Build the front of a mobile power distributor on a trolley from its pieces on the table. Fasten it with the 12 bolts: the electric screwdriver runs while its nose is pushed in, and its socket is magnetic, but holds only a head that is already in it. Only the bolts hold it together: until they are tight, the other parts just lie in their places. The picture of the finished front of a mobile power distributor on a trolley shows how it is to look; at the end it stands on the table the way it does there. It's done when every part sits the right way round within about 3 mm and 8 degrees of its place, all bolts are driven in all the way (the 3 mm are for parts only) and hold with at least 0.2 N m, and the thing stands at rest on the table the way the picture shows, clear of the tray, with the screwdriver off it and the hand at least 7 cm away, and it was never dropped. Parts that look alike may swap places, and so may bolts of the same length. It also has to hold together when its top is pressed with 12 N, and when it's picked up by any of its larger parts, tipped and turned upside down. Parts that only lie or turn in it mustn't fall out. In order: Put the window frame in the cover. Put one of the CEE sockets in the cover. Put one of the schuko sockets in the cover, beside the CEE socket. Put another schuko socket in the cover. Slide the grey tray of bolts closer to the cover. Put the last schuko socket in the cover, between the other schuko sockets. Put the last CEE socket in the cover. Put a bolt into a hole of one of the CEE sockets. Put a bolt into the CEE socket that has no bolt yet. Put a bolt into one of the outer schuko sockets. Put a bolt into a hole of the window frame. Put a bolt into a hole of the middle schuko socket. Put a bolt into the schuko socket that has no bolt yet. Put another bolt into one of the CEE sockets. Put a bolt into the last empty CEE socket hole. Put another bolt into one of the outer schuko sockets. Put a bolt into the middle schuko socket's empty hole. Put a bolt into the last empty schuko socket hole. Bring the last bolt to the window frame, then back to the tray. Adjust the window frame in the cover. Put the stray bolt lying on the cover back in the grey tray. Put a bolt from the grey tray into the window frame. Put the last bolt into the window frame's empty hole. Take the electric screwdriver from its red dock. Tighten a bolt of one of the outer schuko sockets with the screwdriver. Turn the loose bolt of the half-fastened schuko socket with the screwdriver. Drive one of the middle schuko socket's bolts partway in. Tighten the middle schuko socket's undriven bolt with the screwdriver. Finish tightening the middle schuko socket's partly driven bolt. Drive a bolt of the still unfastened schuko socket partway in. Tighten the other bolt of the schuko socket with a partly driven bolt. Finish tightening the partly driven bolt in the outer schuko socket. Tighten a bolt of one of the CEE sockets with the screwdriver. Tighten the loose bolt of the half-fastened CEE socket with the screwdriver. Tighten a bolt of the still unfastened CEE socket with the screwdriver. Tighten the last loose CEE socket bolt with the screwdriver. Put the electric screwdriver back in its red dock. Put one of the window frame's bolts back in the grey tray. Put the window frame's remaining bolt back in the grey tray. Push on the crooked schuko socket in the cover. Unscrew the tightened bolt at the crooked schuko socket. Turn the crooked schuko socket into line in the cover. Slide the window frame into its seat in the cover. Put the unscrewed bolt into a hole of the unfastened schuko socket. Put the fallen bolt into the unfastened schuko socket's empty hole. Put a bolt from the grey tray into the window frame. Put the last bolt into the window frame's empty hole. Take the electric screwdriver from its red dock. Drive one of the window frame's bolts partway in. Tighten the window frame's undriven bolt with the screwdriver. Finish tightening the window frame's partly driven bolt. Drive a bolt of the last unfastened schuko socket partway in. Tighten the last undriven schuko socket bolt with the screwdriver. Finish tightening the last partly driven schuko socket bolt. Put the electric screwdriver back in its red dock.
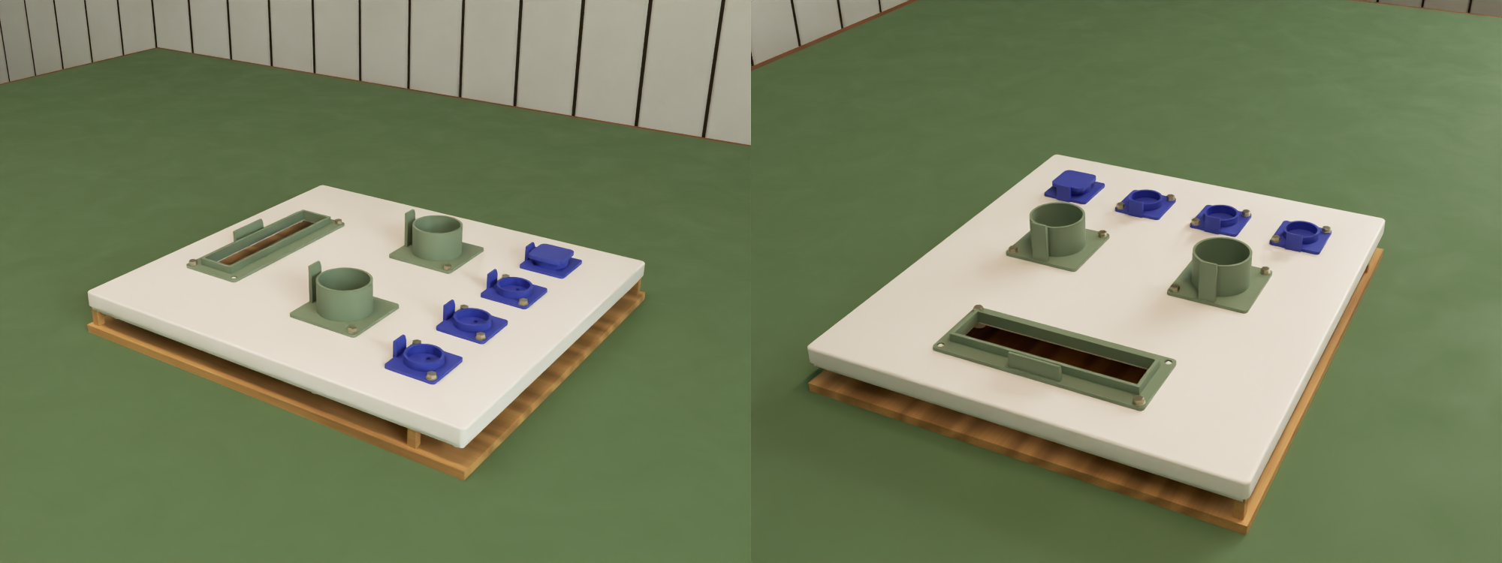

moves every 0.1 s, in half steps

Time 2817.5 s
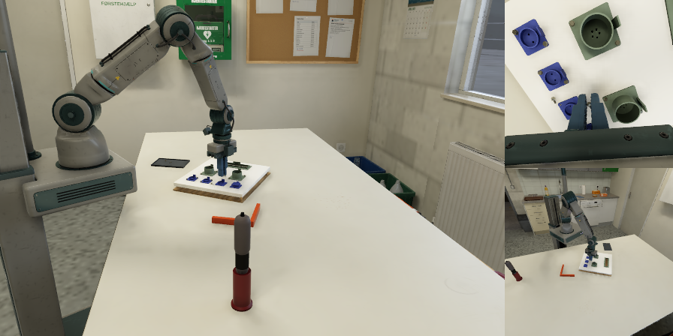C520 R476631581501600500559500581006e447500540

R493500504500434500500
R491500502500436500500
R491500502500436500500
R491500502500436500500
R493502504500436500500
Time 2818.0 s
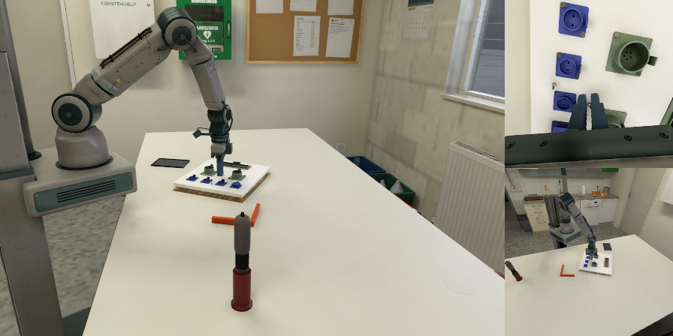C520 R473631581501600500505500600006e449502535

R493502504500434500500
R493502504500434500500
R494502503500434500500
R494502503500436500500
R494504503501440501500
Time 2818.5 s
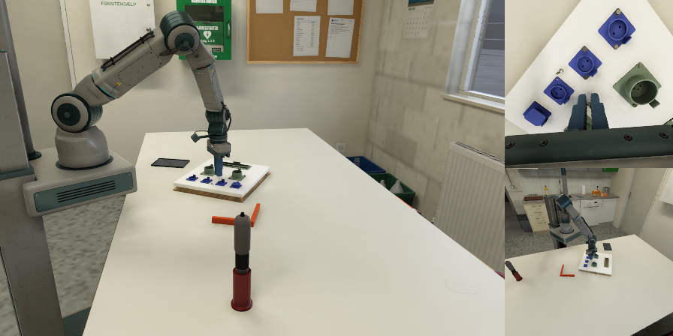C520 R472632582501600500448500586006e452505531

R494506503500450500500
R496508501500462500500
R496510504500476500500
R497510503500488500500
R499510501500494500500
